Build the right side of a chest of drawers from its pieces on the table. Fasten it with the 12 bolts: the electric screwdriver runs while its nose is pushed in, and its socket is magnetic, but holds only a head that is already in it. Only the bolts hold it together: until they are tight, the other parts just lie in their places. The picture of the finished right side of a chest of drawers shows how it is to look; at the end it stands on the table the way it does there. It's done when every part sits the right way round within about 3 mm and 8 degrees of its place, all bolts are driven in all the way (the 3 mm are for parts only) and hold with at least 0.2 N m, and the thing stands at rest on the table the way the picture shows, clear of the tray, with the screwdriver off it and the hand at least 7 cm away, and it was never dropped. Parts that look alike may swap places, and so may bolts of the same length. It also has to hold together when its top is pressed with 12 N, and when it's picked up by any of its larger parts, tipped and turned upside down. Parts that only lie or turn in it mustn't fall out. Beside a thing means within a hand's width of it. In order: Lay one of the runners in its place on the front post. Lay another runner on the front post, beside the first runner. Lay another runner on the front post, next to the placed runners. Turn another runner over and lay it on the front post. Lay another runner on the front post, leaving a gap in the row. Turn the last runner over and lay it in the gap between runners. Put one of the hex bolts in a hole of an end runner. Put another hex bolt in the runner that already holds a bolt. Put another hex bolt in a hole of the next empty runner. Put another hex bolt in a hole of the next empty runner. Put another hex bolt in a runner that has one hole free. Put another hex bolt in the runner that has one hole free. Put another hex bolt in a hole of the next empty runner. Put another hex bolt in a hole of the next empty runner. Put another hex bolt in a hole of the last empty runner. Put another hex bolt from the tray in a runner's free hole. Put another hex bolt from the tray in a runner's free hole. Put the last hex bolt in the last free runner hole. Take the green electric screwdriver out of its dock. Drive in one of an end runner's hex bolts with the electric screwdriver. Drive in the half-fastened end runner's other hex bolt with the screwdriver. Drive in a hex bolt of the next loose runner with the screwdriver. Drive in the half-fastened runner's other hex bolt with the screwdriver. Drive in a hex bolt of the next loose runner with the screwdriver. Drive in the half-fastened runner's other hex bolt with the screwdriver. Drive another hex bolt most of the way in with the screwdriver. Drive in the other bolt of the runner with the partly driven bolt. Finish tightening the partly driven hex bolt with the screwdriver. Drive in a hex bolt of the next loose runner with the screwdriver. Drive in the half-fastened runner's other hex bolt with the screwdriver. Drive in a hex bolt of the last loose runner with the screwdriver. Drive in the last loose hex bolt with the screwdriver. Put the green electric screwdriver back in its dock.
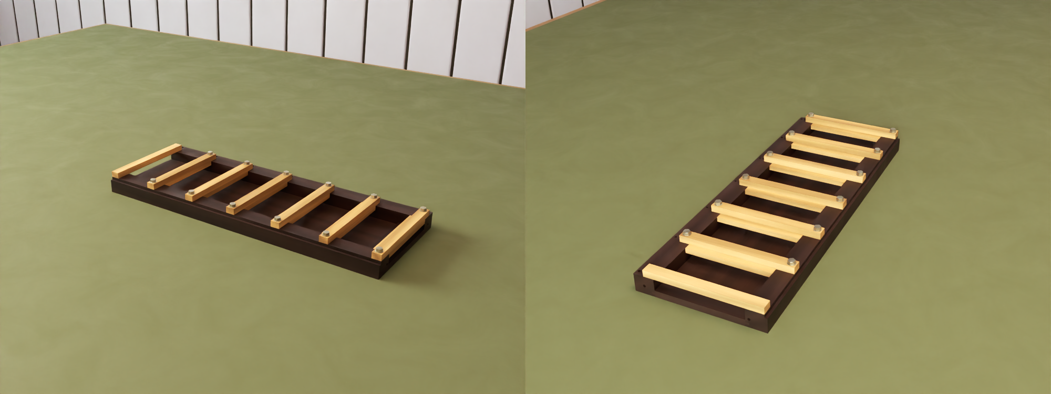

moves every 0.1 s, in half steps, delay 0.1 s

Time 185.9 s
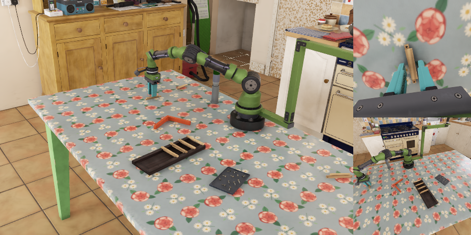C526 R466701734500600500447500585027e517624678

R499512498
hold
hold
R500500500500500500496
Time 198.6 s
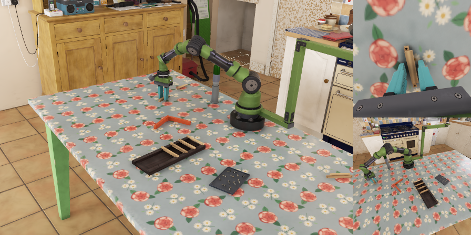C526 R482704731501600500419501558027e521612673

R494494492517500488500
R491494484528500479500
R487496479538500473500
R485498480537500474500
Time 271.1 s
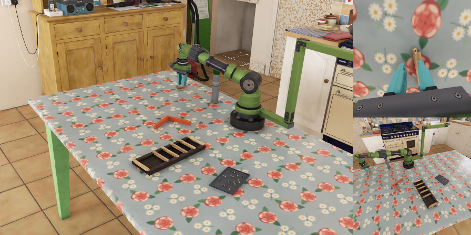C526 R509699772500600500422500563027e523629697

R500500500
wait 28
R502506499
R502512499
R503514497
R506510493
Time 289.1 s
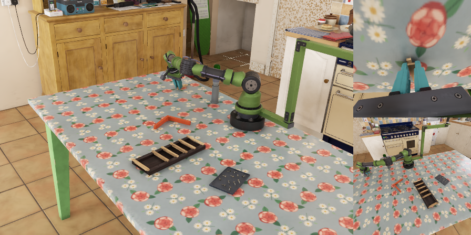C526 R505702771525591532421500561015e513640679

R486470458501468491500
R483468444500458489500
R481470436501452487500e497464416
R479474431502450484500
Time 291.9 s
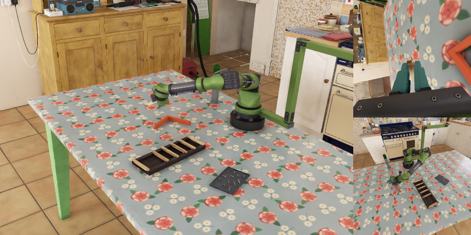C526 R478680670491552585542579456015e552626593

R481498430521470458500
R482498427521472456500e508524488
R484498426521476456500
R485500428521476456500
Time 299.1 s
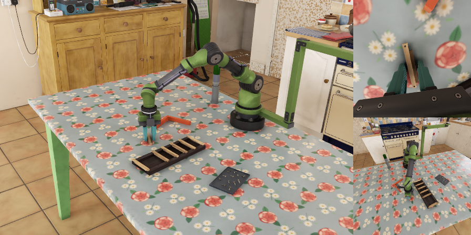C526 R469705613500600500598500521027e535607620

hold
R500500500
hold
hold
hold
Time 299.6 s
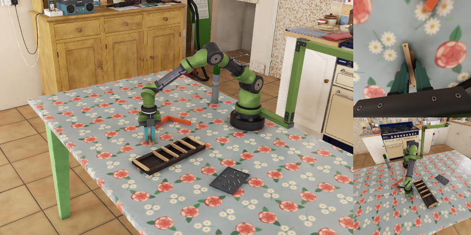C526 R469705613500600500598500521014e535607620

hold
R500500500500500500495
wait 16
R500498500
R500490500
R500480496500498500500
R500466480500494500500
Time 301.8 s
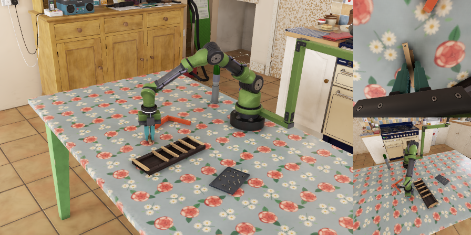C526 R469704613500600500598500521014e535606620

R502454464500490500500
R505452441503484501500
R509456418503476501500
R510468407503472501500
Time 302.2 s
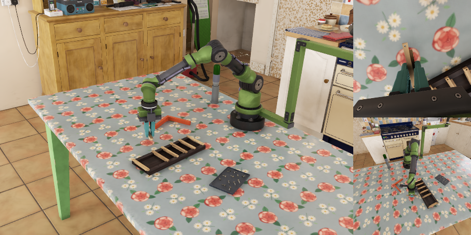C526 R470695605499600501596500529014e539604619

R509478405503470503500e513520464
R510488400503470503500
R510496400503470501500
R509510403503472501500
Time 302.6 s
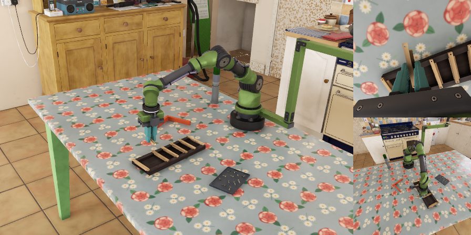C526 R472690582497600503586500551014e541608612

R506522413503474501500
R505532435501480502500
R503536457501486502500
R501530478
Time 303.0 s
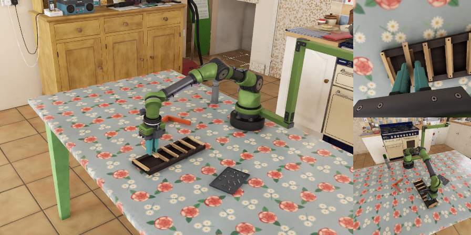C526 R474695566496600505576500565014e540619605

R500522489
R498514496
R499510498500498500500
hold
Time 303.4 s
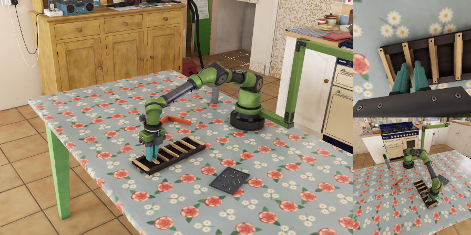C526 R474699563496600505575500567014e539623603

hold
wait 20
R502504499
R501508497
R503510497498500501500
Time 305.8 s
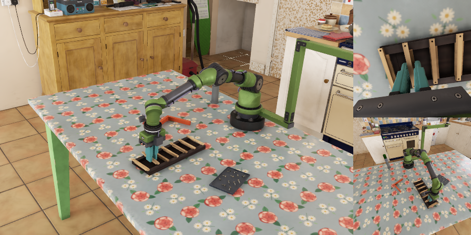C526 R474700563496600505574500567014e539623603

R501506497
R501502497
R501502497499500498500
R501504497497500497500
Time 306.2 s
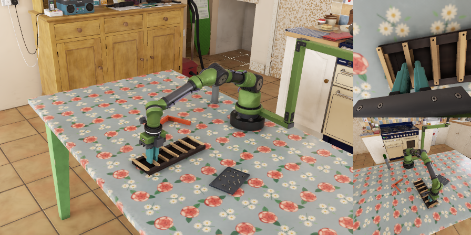C526 R474701563495600504574501567014e539623603

R501504497496500495500
R503504497496500495500
R503504497494500496500
R503504497
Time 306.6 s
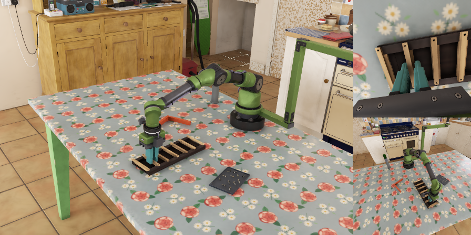C526 R474702563498600502574500567014e537624604

hold
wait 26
R500504500499500498515
R500504500499500498513
hold
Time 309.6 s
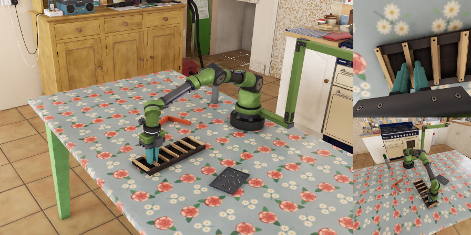C526 R474702562499600500574501567014e537624605

hold
hold
R500498500
hold
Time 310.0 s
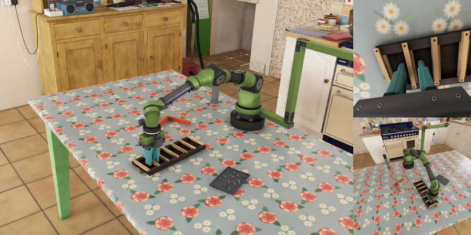C526 R474702562500600500574500567027e537624605

hold
hold
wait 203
R502492499
R506482498500502500500
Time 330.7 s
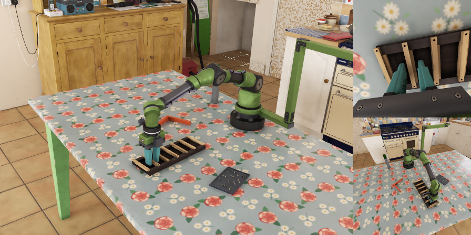C526 R475702562500600500574500567027e537624605

R518468492500504500500
R535458485500508500500
R557456476500512500500e551452487
R578460469500516500500
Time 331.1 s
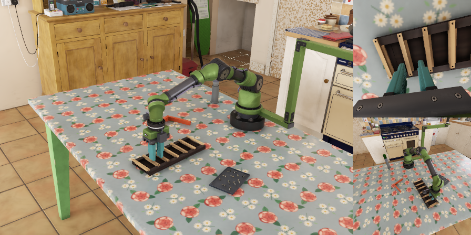C526 R480695560499600499577501564027e540619604

R593468463499518498500
R595476462499520498500
R596488461499520498500
R596496461499520498500
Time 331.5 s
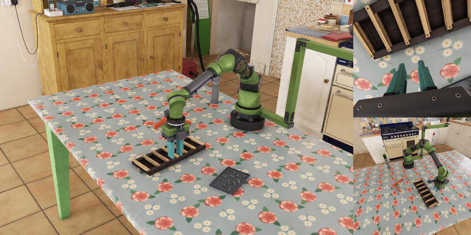C526 R500688552500600499585501552027e554608602

R599500462499520498500
R599502462499520498500
R598508460497520499500e562490487
R598514458497520499500
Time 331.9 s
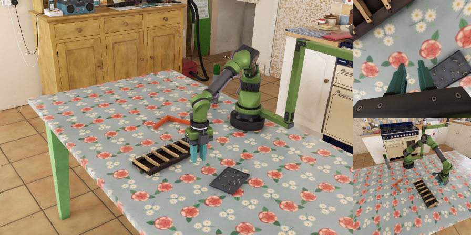C526 R521689544500600498592501539027e567603600

R596522459499518498500
R589530464499518498500
R571536472499514498500
R549536481499510498500
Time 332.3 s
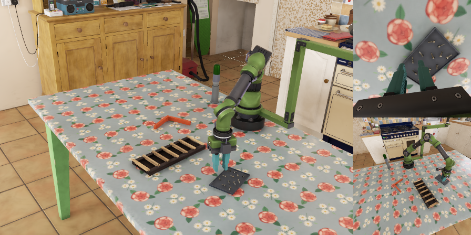C526 R541694536501600497597500526027e579603597

R528530488
R515522494500502500500
R506516498
R503512501
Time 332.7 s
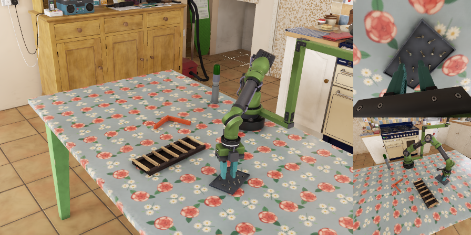C526 R546700534501600497597500522027e582606594

hold
hold
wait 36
R500502500500502500486
R502508499500516500500
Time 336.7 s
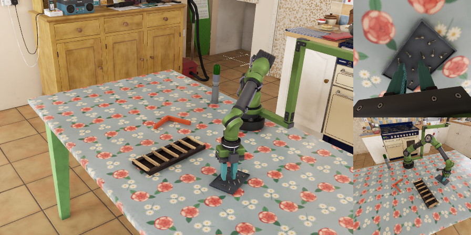C526 R547701534501600497597500522027e582606594

R503514501500528500500e499504498
R503514501500522500500
R500510500
R500506500
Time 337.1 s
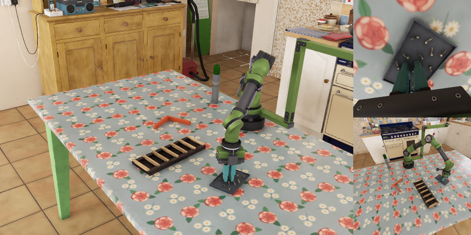C526 R547703534500600497600500509013e582607594

hold
hold
R501500502500500500487
hold
hold
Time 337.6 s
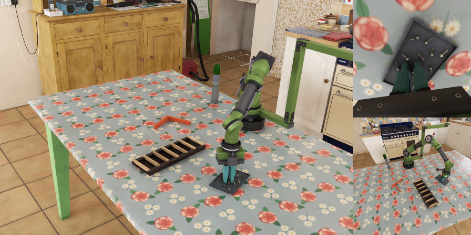C526 R547704535500600497600500508013e582607593

hold
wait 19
R499498498
R497490499501498502500
R490480502502496504500
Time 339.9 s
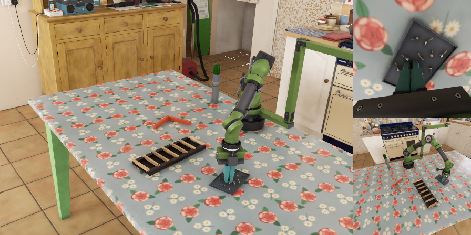C526 R547704535500600497600500508006e582607593

R477466503504490509500
R459458506508484518500e499488509
R442456512512476528500
R429460513517472534500
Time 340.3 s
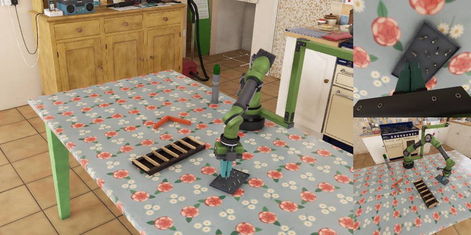C526 R542697535493600499599507516006e582605595

R425466512522468536500
R421474514524468535500e497510493
R421478514526468535500
R420478512528470536500
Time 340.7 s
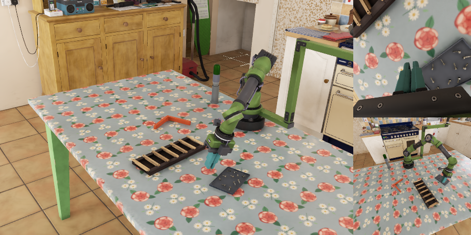C526 R526690538467594509588527540006e583606594

R420480512530470535500
R420482512532472534500
R421486514534474533500
R423490513536474533500
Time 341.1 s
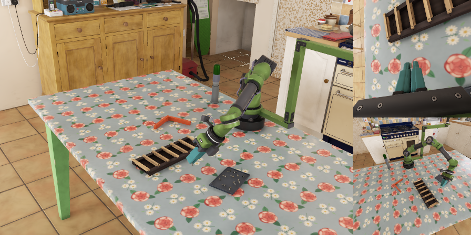C526 R509686541442579518568535564006e583612590

R425494512537476532500
R425498512539478531500
R425502512541482530500
R425506512541484530500
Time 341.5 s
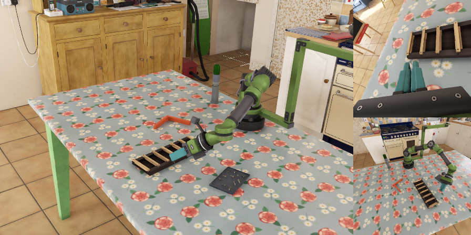C526 R494684543423560524549530582006e582622585

R429512511542486528500
R437516510539488525500
R449522507531492522500
R463526505522494515500
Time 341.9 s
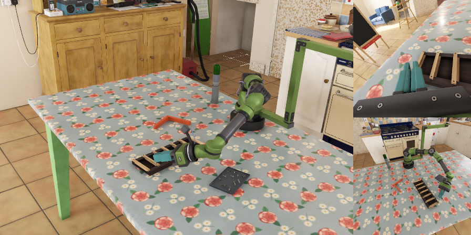C526 R477686546409530529533509594006e577639581

R477524503514498507500
R489520500506498504500
R496514500
R499508498501500502500
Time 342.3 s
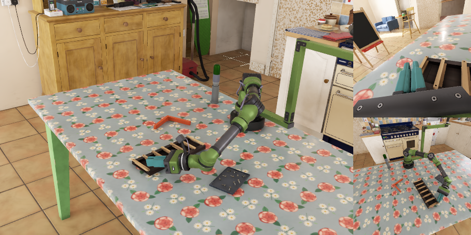C526 R471692546407520530531500595006e573649581

R500504500
hold
hold
hold
